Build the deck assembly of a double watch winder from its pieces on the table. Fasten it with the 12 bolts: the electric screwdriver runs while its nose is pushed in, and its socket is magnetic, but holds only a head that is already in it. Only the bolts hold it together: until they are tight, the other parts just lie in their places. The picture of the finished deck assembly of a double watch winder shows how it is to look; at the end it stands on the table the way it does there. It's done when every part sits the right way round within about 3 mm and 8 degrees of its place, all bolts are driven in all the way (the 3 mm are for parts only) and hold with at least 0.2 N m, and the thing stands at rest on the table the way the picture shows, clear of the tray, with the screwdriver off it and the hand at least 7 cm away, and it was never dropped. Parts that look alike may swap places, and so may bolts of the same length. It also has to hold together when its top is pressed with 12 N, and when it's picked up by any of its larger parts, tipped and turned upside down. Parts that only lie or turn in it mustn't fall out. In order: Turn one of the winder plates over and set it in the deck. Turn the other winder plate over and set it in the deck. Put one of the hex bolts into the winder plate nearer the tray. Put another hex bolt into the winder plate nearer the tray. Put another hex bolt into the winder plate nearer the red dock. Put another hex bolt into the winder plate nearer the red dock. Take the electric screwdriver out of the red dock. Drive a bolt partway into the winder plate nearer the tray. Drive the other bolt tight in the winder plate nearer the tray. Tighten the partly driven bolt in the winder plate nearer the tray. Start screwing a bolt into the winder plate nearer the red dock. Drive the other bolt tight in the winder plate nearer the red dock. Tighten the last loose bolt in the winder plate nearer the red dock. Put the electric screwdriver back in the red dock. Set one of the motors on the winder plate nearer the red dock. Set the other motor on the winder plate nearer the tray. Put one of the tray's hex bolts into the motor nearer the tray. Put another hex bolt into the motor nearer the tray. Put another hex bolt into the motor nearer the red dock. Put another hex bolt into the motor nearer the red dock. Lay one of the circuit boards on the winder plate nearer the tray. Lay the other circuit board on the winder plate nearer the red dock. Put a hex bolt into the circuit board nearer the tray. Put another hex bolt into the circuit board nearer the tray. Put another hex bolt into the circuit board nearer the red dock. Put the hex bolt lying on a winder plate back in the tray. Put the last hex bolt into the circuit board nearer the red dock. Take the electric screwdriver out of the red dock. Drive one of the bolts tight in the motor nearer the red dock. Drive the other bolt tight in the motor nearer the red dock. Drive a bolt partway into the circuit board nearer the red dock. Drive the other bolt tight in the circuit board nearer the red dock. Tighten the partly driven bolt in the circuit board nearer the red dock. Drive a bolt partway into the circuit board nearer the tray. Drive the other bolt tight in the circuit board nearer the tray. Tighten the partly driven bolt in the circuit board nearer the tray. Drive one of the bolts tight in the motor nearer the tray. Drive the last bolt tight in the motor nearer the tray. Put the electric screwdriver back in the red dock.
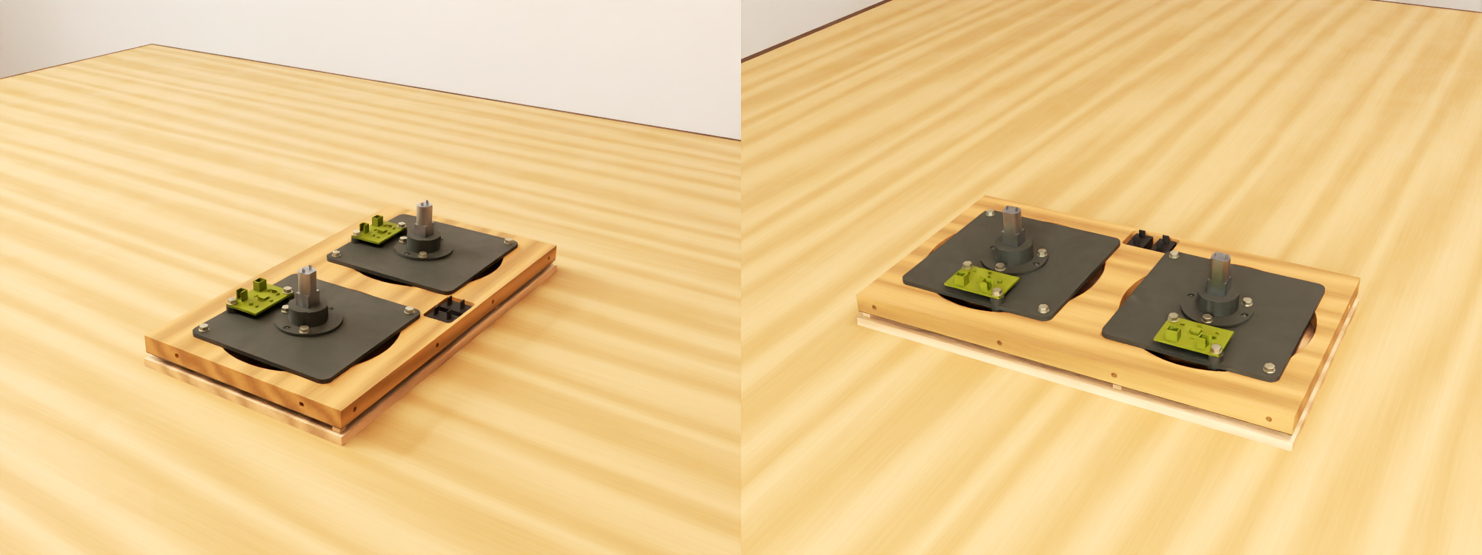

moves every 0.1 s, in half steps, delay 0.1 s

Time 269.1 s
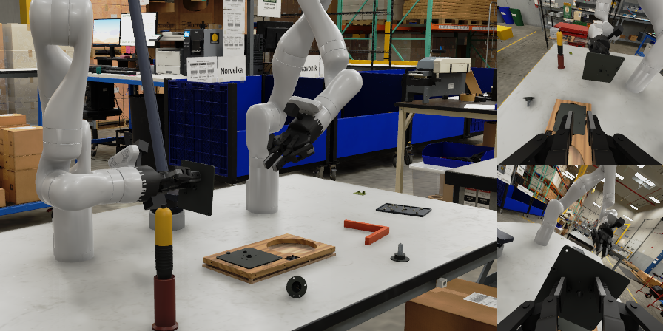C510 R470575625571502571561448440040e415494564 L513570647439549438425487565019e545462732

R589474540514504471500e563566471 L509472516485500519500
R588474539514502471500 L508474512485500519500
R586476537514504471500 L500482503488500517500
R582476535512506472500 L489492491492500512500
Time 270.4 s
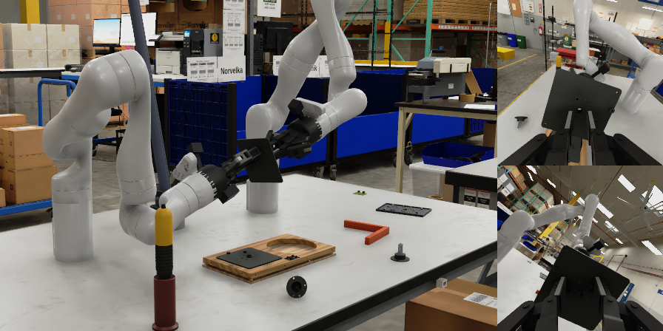C510 R500566637568468566540441430040e437517558 L509566644433531433427484566019e555468727

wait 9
L499500499
L496502496
L492504491
L489504488
L491504487
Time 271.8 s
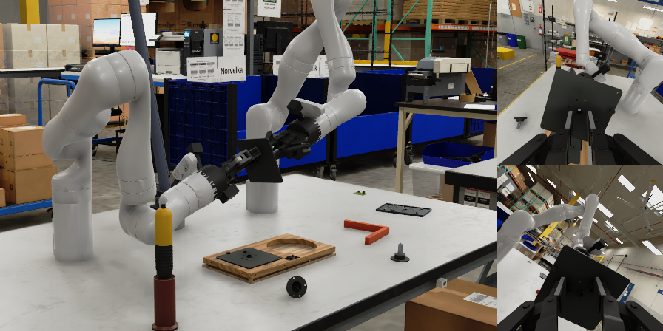C510 R500566637568468566540441430040e437517558 L508566643433531433427484566019e555468725

L493504490500500500500
L493504493
L495504494
L496502496
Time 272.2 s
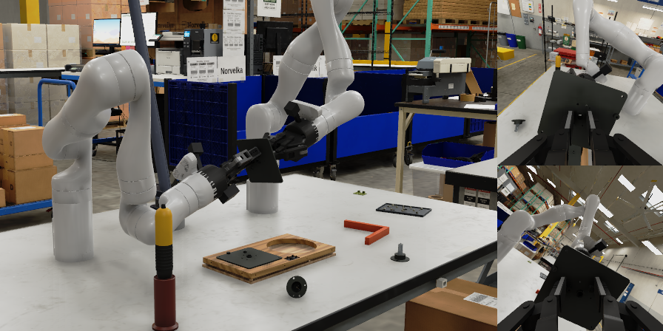C510 R500566637568468566540441430040e437517558 L506567641433531433427484566019e555469724

hold
hold
L499500499500500500481
R501498501
R501498501501500499500
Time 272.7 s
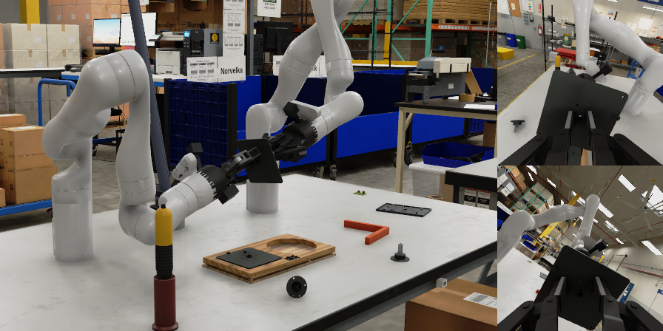C510 R500566637568468566540441430040e437517558 L506567640433531433427484566013e555469723

hold
hold
hold
hold
hold
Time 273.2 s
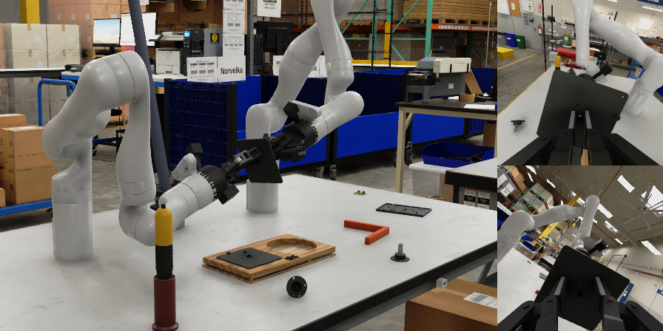C510 R500566637568467566540441430040e437518558 L506567640433531433427484566011e555469723

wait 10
R501498501500500500514
R501498501500500500510
hold
hold
hold
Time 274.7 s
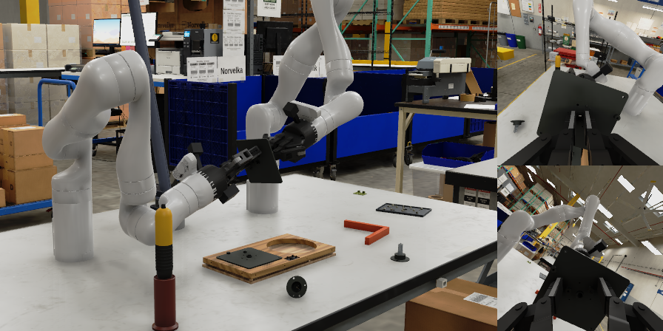C510 R500566637568467566540441430050e437517558 L506567640433531433427484566011e555469723

R497502497 L500500500
R492506494 L501500501
R485510487 L505498506
R477512478 L511496509
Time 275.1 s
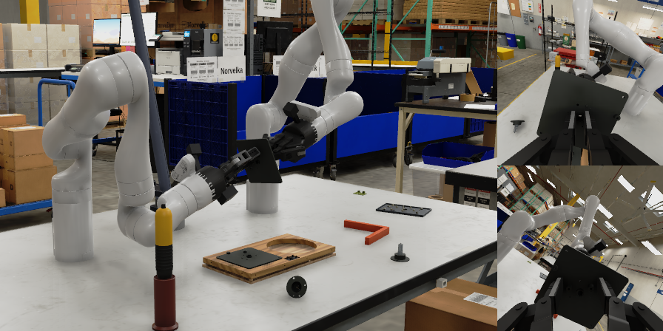C510 R498567636568467566540441430050e436518557 L506567641433531433427484566011e555469724

R464514465496500504500 L516498515501500499500
R454516453490498510500 L521504519506500495500
R445512441480498519500 L523522519520500484500
R441506440471500527500 L523540516533498474500e425464513
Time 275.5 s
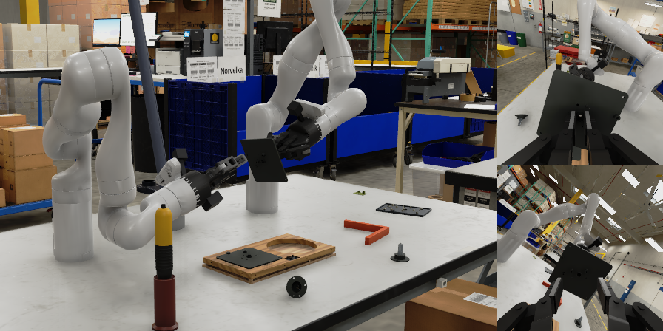C510 R488570626570478568545439434050e425510557 L511569644435539435426483565011e552466728

R447502446469500529500 L521548511535498470500e409466500
R455502455472498529500 L518546508532498470500e415474494
R460504458475498526500 L517544506534498471500e423482490
R460504458474500525500 L517544506532496473500e428486488
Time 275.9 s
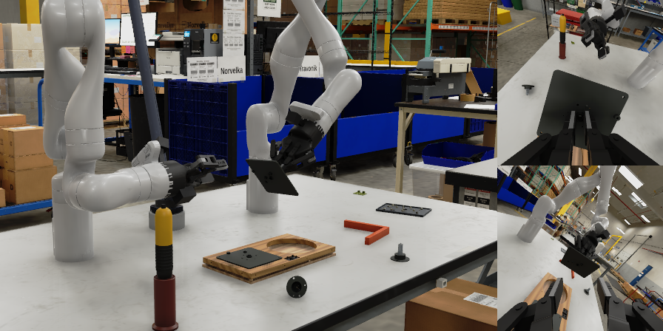C510 R478571616571506570557438447050e416487570 L515579647446566447421483560011e535461726

R459502459474500525500 L515542508531496471500e433492483
R459500459475498526500 L512540508529496473500e433496481
R459502459475498526500 L514540506529496473500e433502472
R456502459474498525500 L515544508529496473500e431508464
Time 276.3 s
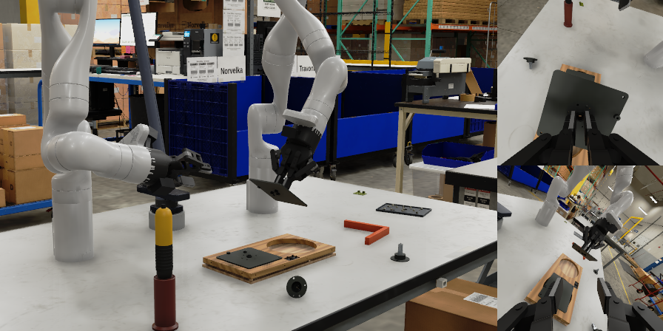C510 R469572607568532566569441458050e411473584 L518588648462584463417486554011e522460721

R455504457472498526500 L515544508528496471500e427514456
R453504456474500527500 L512546508531496471500e417522449
R451504453472500529500 L515550508534496469500e399536436
R451504450471498530500 L518556511534496466500e384554425
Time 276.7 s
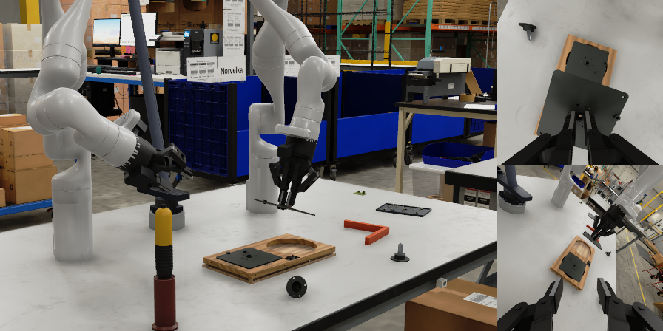C510 R458573597559557557580448469050e408464599 L522597650481597482413492548011e505465710

R460504458474498525500 L515558510531496469500
R471502469481498518500 L511562512525496474500
R484502482488498511500 L507558507515498484500
R495500494 L504548504507500493500
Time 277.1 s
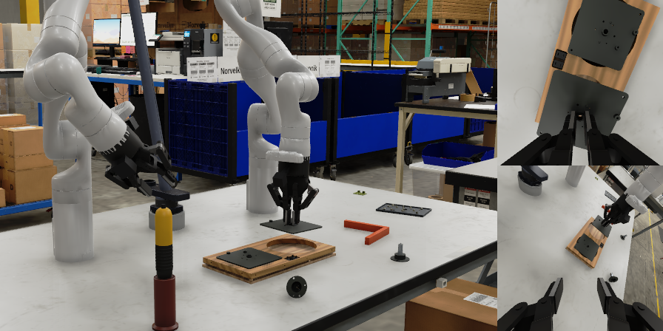C510 R451573590550572549586455477050e407460607 L525610652500600499411500545011e489476698

L503530500
L501518501
L499508501
hold
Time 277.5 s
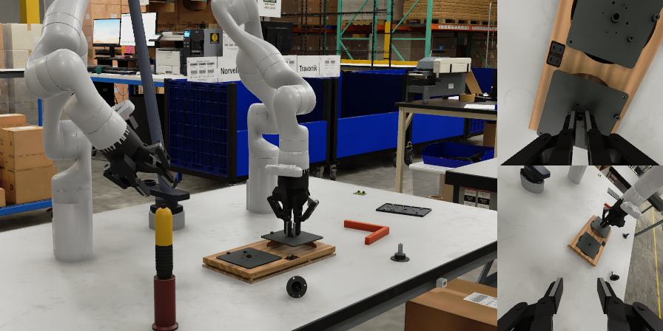C510 R451573590550572548587456477050e407460607 L525614652500600500411500546011e489479694

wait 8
L500502500
L499504499
L500508500
L500512500
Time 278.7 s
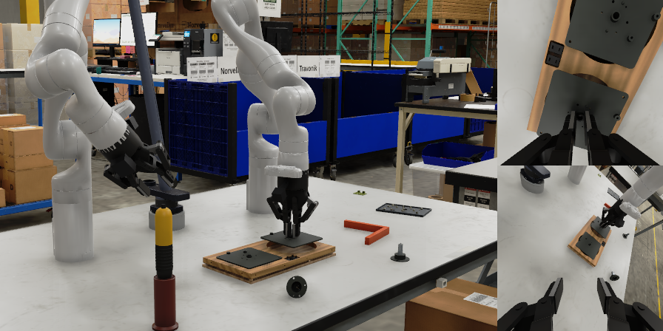C510 R451573590550572548587456477050e407460607 L525615652500600500411500546011e489479694

L501514501
L500512500
L500508500
L500506500
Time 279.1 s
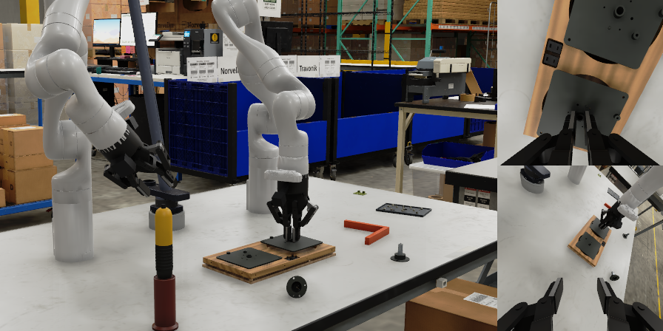C510 R451573590550572548587456477050e407460607 L525618652500600500411500546011e490480692

L500506500
hold
hold
hold
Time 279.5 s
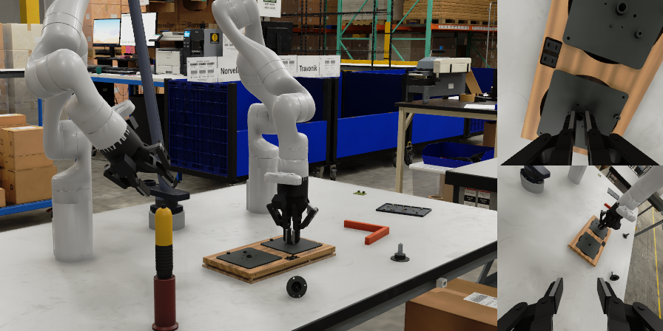C510 R451573590550572548587456477050e407460607 L525619652500600500411500546011e490481692

hold
hold
L500500500
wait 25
L500500500500500500515
L500500500500500500508
hold
hold
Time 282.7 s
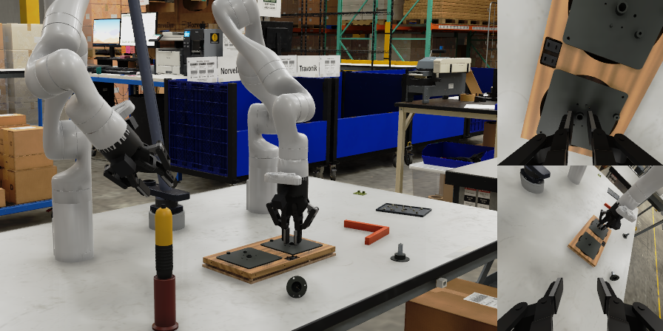C510 R451573590550572548587456477050e407460607 L525619652500600500411500546019e490481692

hold
L500498500
L500492500
L500478500
L500464500
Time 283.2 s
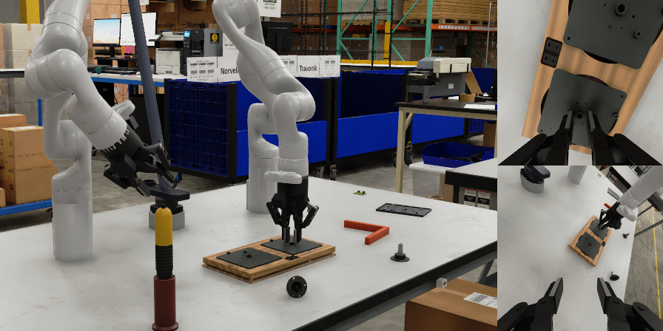C510 R451573590550572548587456477050e407460607 L525617652500600500411500545019e490480693

L507454510
L519450523500500500503e504470537
L537458545500500500503
L550470563500500500497
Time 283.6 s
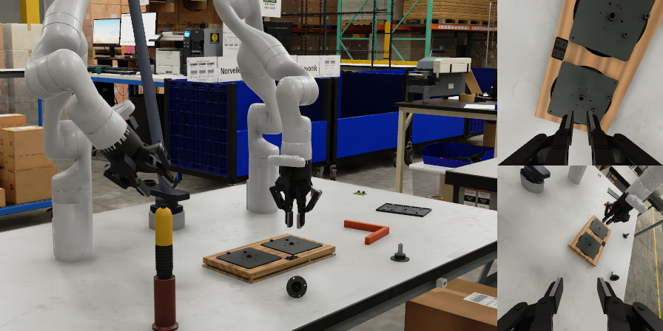C510 R451573590550572548587456477050e407460607 L529607657500600499411501546023e492473701

L561482574
L564488577e540474531
L564492577500502500500
L564496577
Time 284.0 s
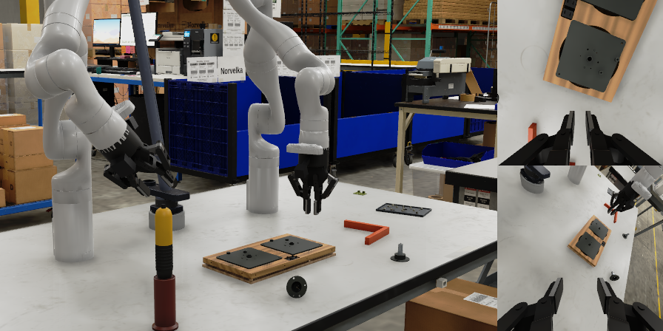C510 R451573590550572548587456477050e407460607 L542604673500600499411501546016e501467709

L562498576
L564498577503500500497e540488520
L564496577
L564498577
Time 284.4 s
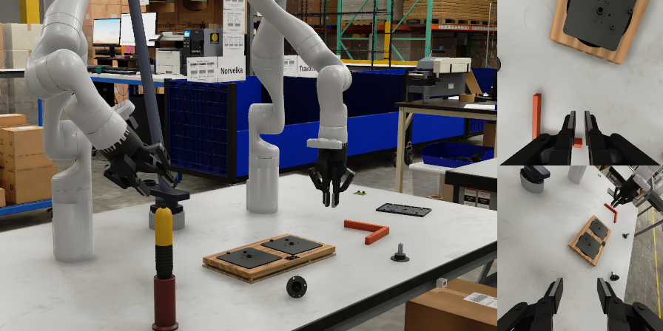C510 R451573590550572548587456477050e407460607 L556603690500600499411500547013e512463714

L565500576
L565498576500502500500e546494517
L567498577
L568500579501500499497
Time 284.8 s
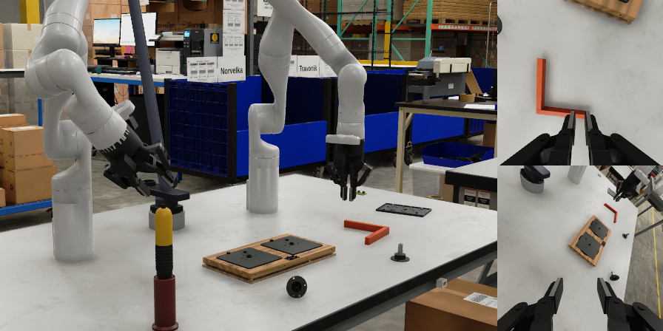C510 R451573590550572548587456477050e407460607 L570603707500600499412500547013e523462718

L566502580501500499500
L565500579e555504515
L564502580
L565506579
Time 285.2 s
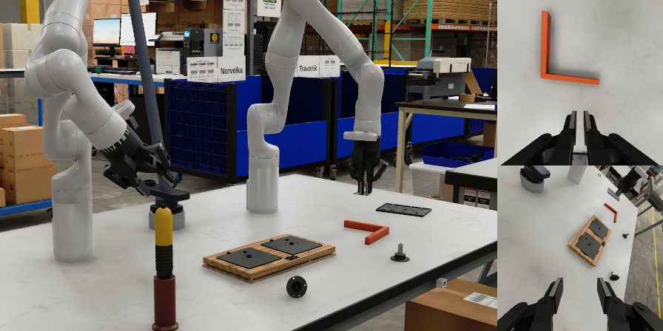C510 R451573590550572548587456477050e407460607 L586603726500600499412500547010e535462722

L565508579e565514514
L565506579500502500500
L565508582500502500503
L564510580500500500503e567520519
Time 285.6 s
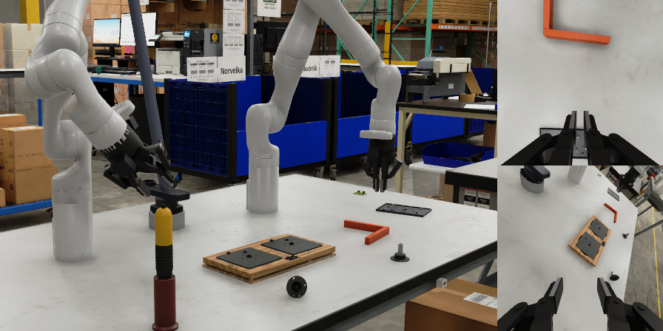C510 R451573590550572548587456477050e407460607 L599605741500600499413500548010e549465727

L562510576500500500503
L565508576501500499497
L564512577
L566516580e571532535
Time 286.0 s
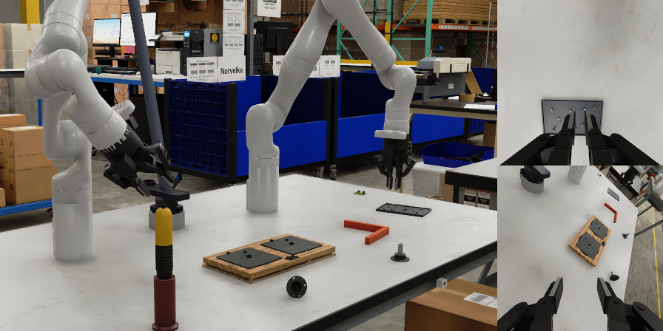C510 R451573590550572548587456477050e407460607 L612607757500600500413500549013e564471732

L564520577
L560524570499502499505e565538535
L548524554
L534522537
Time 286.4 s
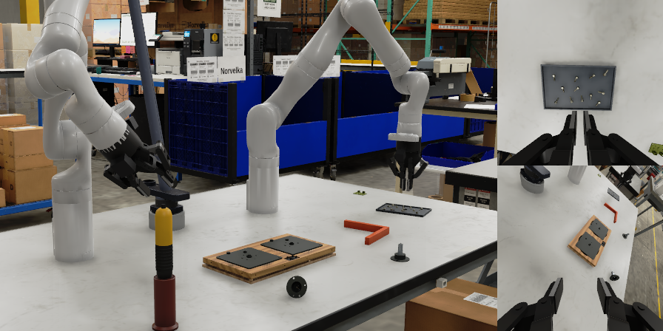C510 R451573590550572548587456477050e407460607 L625612772500600499413500549008e578478739

L516518518
L505512506
L501506501
hold
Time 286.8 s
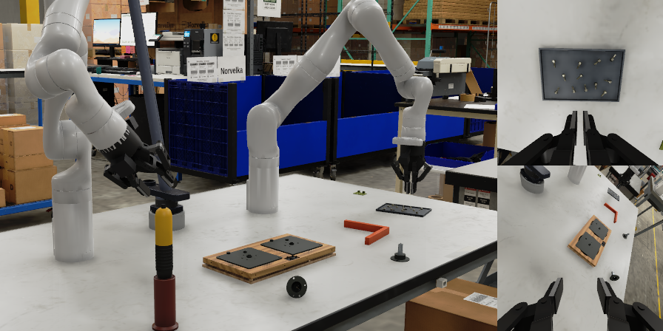C510 R451573590550572548587456477050e407460607 L627615775500600499413501549008e581481741

hold
hold
hold
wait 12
L501500499500494500500
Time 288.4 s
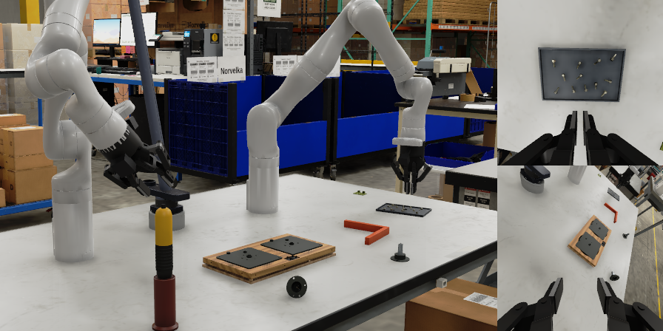C510 R451573590550572548587456477050e407460607 L627615775500600499413501549008e581481741

L502502496500484500500
L502504493500468500500e507514475
L503504492500452500500
L503502489500444500500e507520463
